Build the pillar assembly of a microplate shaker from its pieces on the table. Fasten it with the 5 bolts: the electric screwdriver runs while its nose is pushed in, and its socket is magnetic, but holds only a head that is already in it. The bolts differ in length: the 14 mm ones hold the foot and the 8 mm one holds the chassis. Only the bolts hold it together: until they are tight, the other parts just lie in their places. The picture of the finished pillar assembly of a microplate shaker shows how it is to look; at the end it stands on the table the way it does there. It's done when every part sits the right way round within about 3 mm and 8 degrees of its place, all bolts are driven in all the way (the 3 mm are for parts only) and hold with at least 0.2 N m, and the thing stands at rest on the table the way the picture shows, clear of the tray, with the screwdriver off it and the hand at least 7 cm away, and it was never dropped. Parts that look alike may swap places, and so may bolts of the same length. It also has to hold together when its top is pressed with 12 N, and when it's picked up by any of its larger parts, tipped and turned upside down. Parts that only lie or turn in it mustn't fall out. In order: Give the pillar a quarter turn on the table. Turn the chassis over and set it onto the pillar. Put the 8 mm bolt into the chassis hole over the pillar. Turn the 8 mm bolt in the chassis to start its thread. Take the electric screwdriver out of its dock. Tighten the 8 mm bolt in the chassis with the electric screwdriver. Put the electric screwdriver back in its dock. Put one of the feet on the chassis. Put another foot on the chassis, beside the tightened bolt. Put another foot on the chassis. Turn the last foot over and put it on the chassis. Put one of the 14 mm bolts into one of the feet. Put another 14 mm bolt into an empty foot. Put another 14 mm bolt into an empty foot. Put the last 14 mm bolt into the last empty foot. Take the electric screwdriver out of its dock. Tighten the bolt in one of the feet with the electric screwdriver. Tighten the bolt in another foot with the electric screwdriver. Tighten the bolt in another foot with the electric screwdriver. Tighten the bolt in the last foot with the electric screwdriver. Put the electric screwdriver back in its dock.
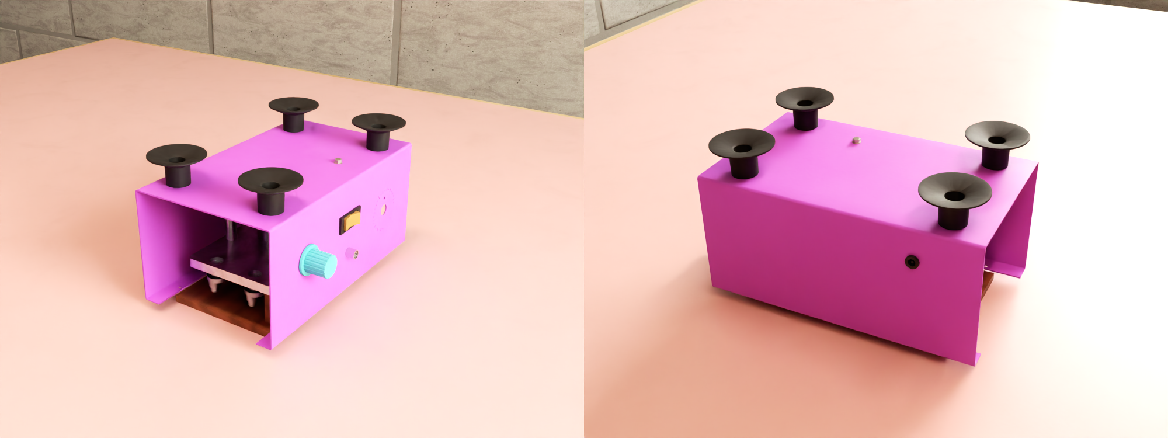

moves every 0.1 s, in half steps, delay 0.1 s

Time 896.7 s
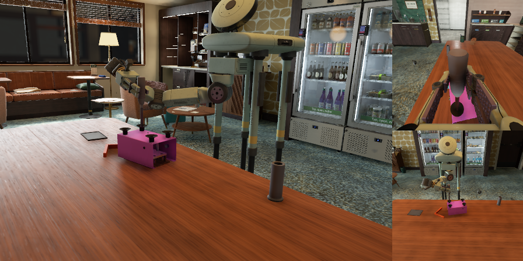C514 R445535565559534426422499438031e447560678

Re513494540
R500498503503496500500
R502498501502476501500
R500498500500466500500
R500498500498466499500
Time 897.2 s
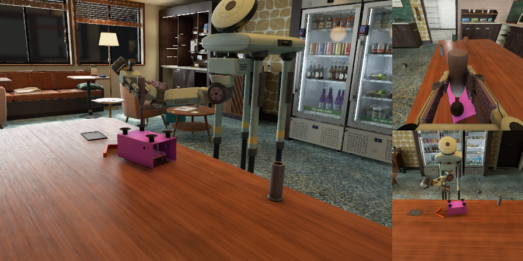C514 R445535566553535423418499443031e448559683

R500498500498466499500
R501498498500466500500
R501498498500466500500
R501498498499478502500
R501498498499504502500
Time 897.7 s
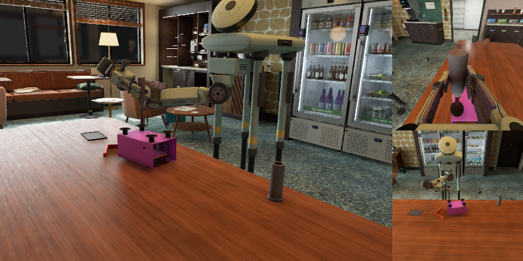C514 R445535566574534443439500421031e444557667

R502498501500526500500
R500498503500534500500
R499498502500528500500
R499498502498516499500
hold
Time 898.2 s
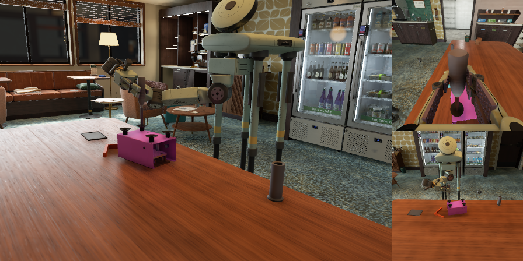C514 R445535565564535431427499432031e446559675

hold
hold
hold
hold
R500500500
R500502500
